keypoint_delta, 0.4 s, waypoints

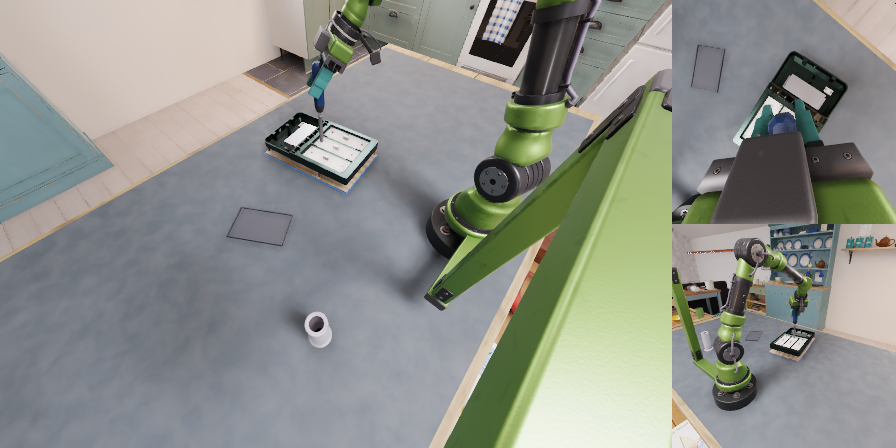R -54 314 613, -54 84 -7, -17 -3 99, 31. Camera 533, 0 84 55, 100 0 0

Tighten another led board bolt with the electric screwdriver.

R500504500496500531506502469
